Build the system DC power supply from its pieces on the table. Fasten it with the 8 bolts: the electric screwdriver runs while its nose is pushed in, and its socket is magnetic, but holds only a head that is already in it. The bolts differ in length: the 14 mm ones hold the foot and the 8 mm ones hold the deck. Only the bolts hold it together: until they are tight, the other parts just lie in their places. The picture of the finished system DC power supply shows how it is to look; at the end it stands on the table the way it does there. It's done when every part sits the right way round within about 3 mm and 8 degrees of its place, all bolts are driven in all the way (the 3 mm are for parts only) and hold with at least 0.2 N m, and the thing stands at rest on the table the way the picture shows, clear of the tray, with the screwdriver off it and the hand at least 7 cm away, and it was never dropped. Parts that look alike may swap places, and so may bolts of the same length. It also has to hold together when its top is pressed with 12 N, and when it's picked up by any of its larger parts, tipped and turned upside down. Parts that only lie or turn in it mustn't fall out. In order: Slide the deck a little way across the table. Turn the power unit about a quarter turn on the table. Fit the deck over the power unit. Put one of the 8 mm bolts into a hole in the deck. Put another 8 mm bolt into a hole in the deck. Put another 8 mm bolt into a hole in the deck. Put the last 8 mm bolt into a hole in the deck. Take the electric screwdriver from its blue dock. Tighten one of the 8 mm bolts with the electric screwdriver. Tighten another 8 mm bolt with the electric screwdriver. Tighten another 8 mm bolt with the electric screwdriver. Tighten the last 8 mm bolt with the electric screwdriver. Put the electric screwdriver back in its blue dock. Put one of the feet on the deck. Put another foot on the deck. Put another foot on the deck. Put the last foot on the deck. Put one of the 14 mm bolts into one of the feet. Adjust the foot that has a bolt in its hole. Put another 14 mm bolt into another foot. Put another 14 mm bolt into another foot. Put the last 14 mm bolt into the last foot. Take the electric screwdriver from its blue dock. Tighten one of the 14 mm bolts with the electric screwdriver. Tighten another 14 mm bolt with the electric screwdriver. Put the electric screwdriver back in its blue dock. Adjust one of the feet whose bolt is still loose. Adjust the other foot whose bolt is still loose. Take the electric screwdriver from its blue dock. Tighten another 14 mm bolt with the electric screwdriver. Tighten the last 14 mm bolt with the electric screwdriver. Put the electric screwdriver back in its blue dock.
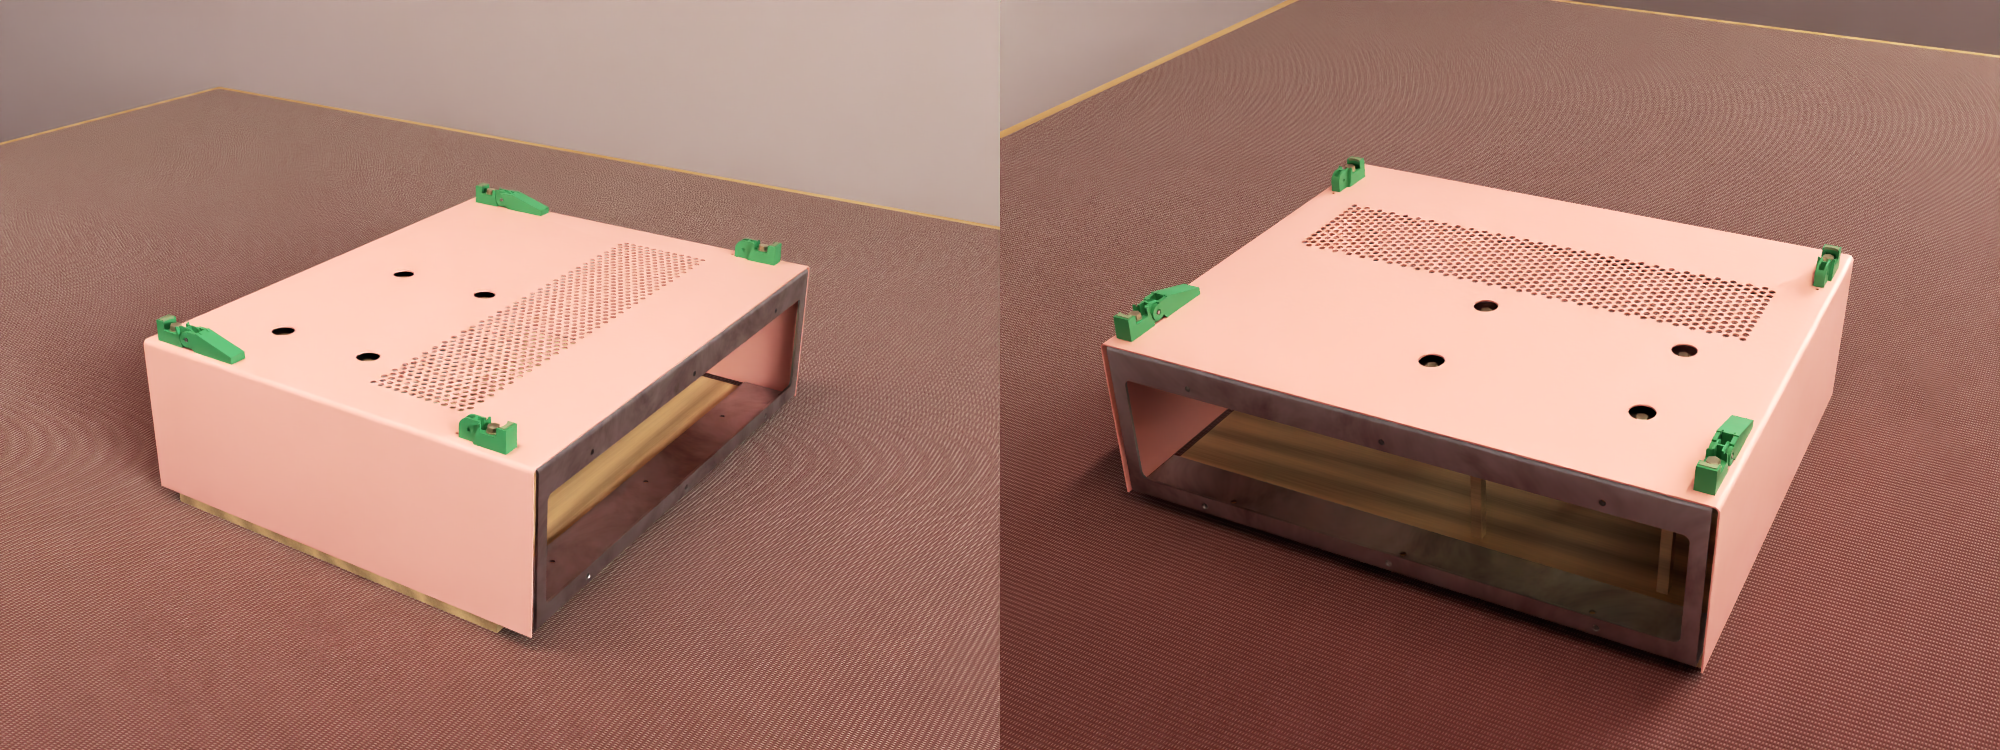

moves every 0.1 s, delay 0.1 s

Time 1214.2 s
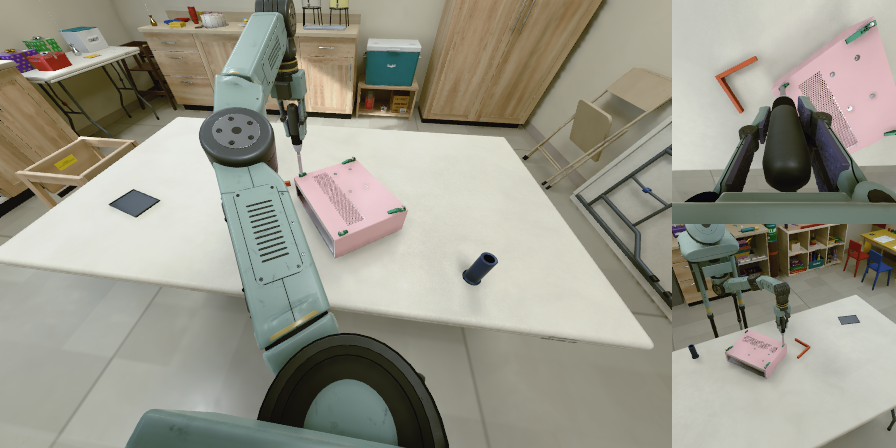C549 R468577406502600500599498486032e464544321

R500503500
R500503500
hold
R500504500
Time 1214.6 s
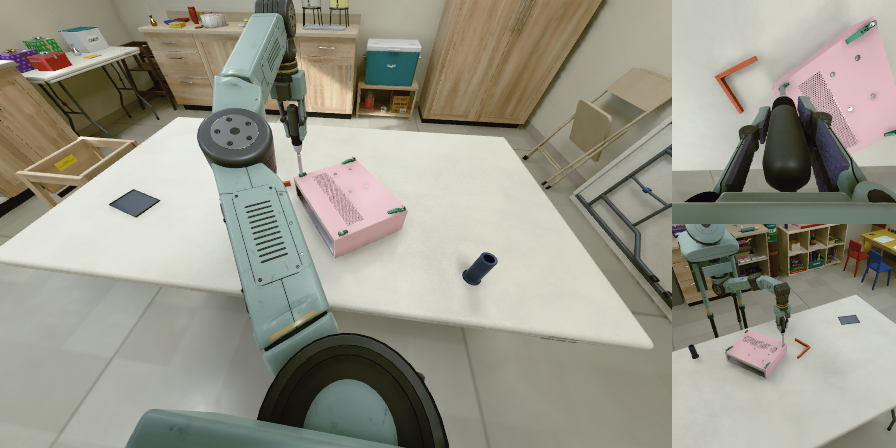C549 R467577406503600500599497486032e463544321

hold
hold
hold
R501504500
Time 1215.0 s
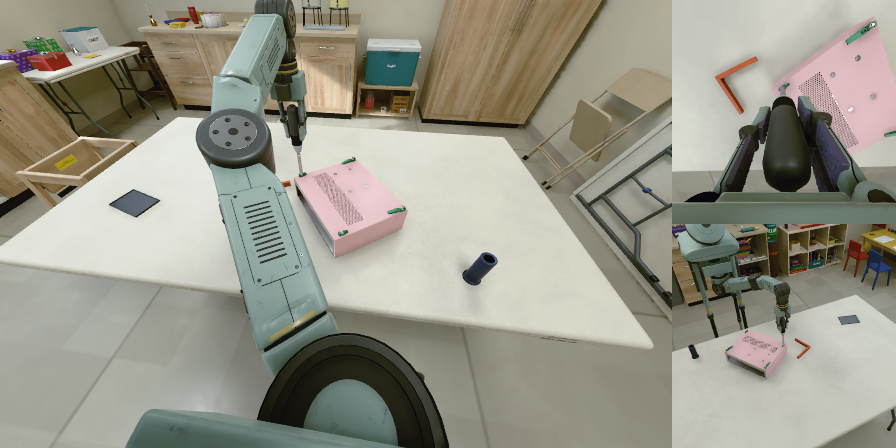C549 R467577406503600500599497486032e463544320

hold
R500503500
hold
R500504500
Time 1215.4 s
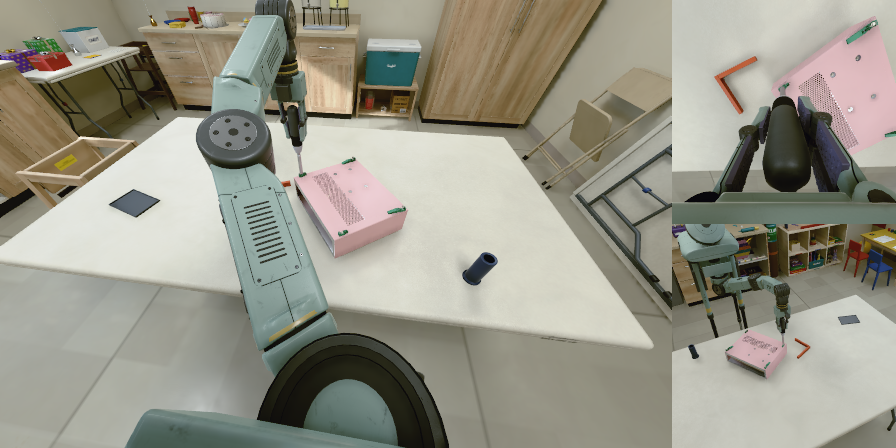C549 R467578406503600500599497486032e462544320

hold
hold
hold
R500504500
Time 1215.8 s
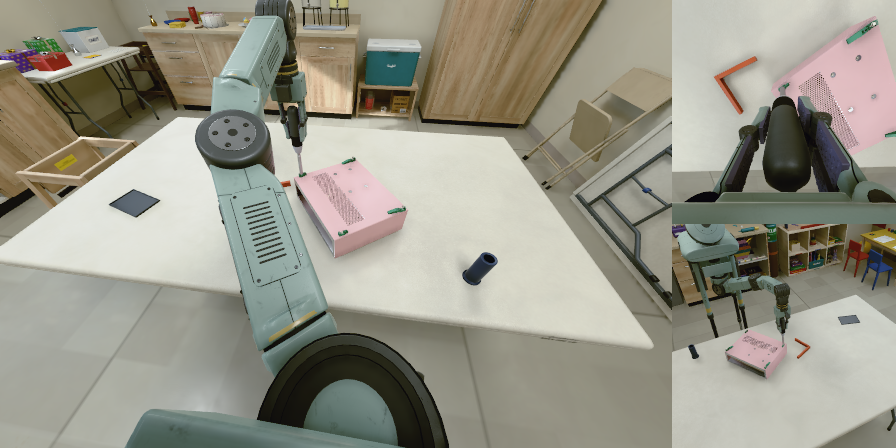C549 R468578406503600500599497486032e462544320

hold
hold
R500504500
hold
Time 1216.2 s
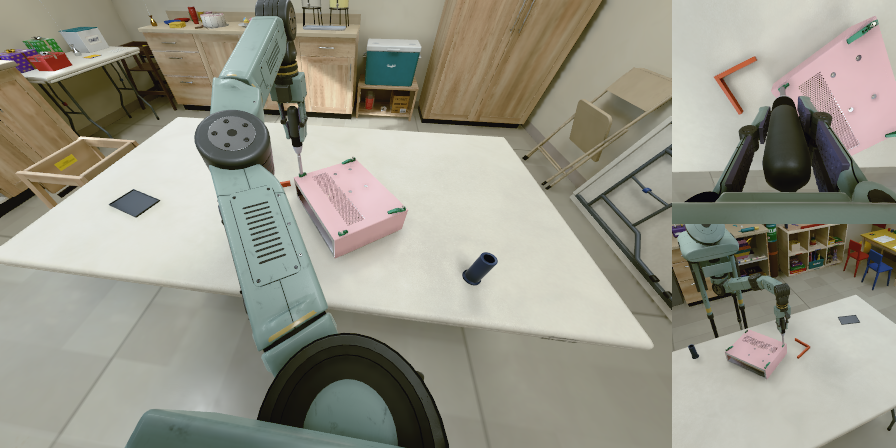C549 R468578406503600500599497486032e462544320

R500504500
hold
hold
R500504500
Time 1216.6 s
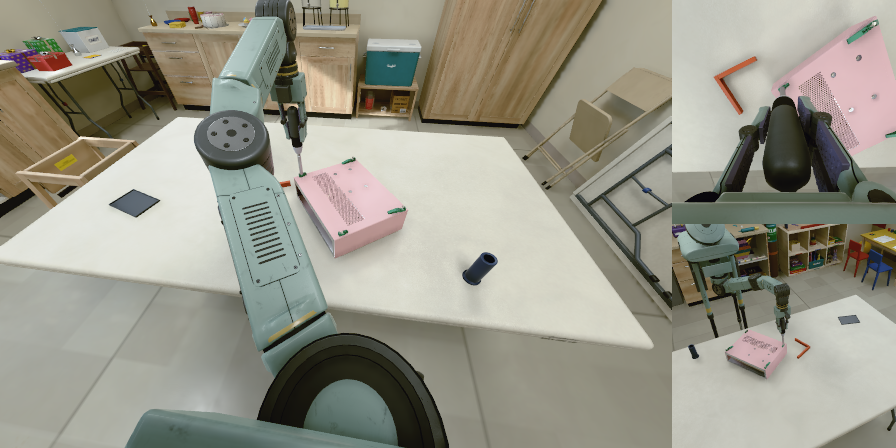C549 R468578406503600500599497486032e462544320

hold
R500504500
hold
R500505500
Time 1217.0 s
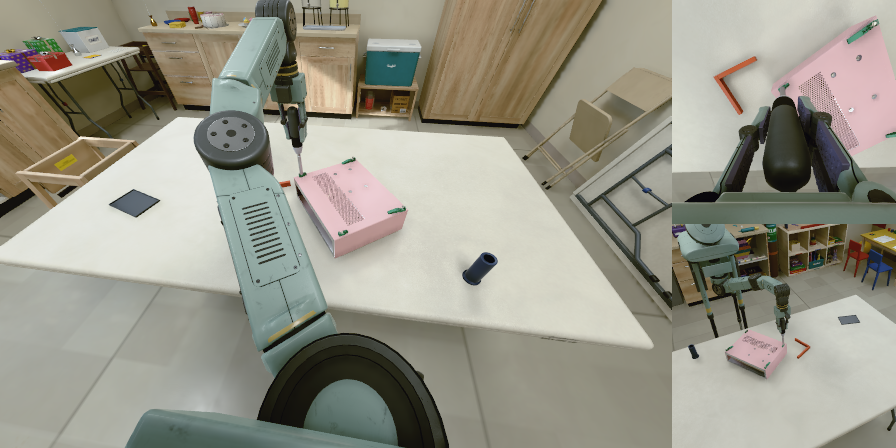C549 R468579406503600500599497486032e462544320

hold
hold
hold
hold
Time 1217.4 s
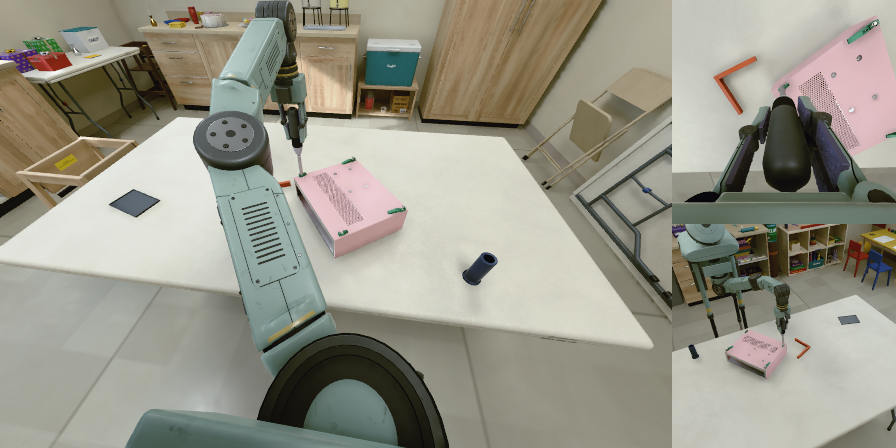C549 R467579406503600500599497486032e462545320

hold
hold
hold
R500505500
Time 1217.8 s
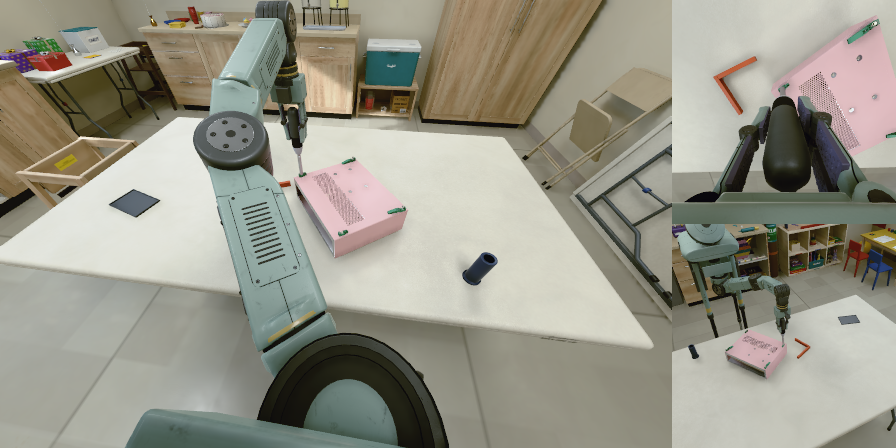C549 R467579406503600500599497486032e462545320

hold
R500504500
hold
hold
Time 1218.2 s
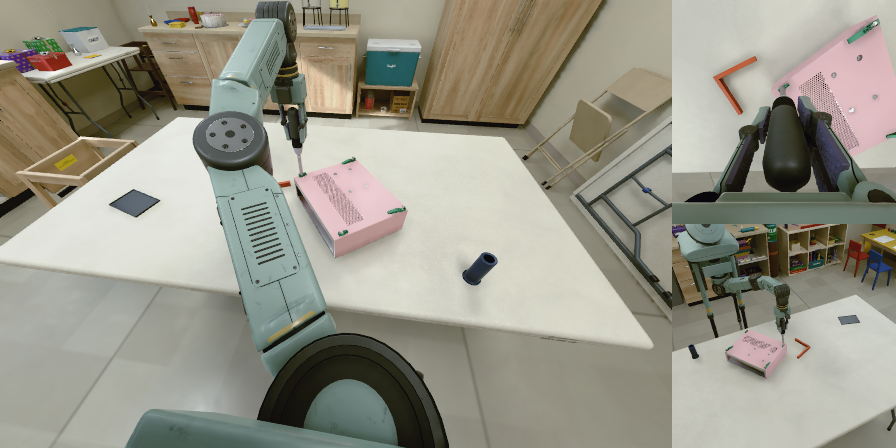C549 R467579406503600500599497486032e461545320

hold
R500505500
hold
R500504500
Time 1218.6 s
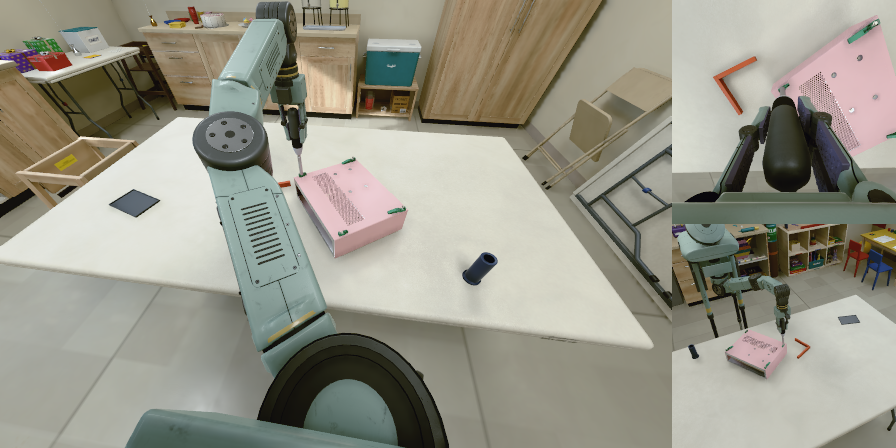C549 R468579406503600500599497486032e461545320

hold
hold
hold
R500505500
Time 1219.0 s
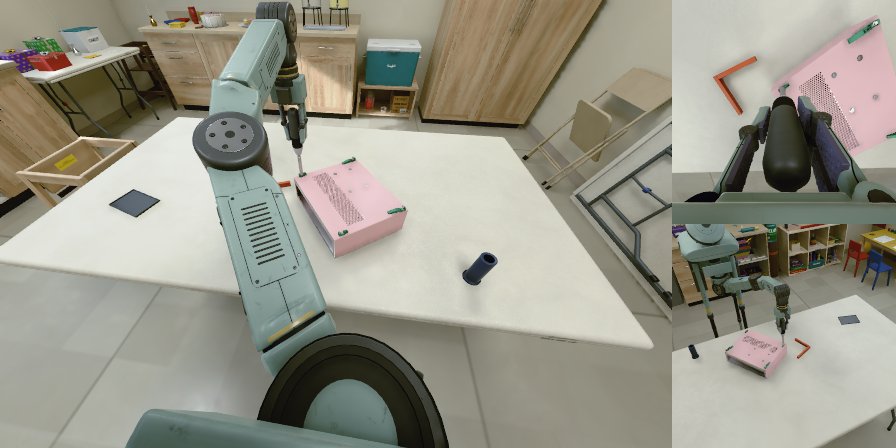C549 R468579406503600500599497486032e461545320

hold
R500504500
hold
hold
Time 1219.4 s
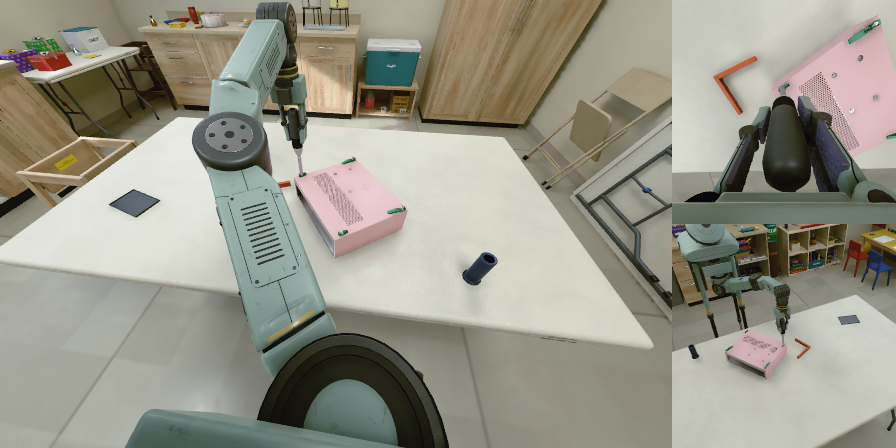C549 R468579406502600500599498486032e461545320

hold
hold
hold
hold
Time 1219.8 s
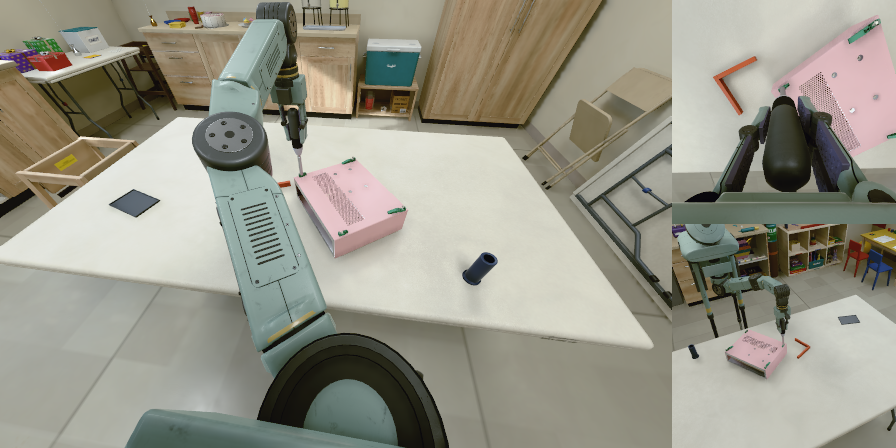C549 R468579406502600500599498486032e461545320

hold
hold
hold
hold
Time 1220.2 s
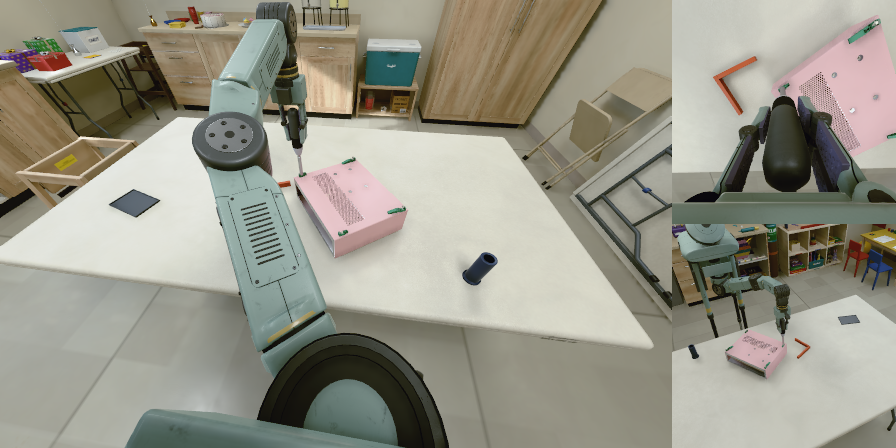C549 R468579406502600500599498486032e461545320

hold
hold
hold
hold
hold
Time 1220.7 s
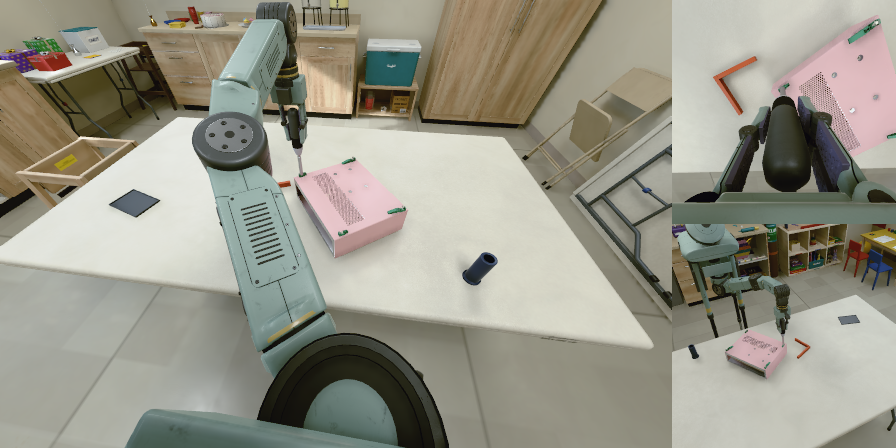C549 R468579406502600500599498486032e461545320

hold
hold
hold
hold
hold
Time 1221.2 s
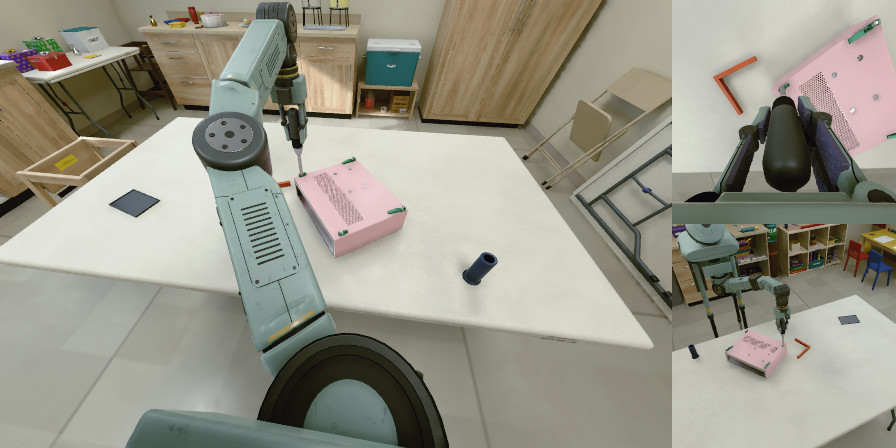C549 R468579406502600500599498486032e461545320

hold
hold
hold
hold
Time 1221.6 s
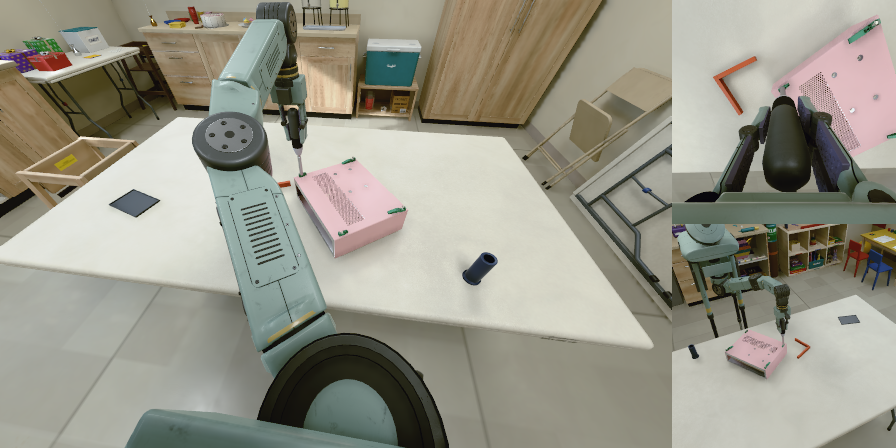C549 R468579406502600500599498486032e461545320

hold
hold
hold
hold
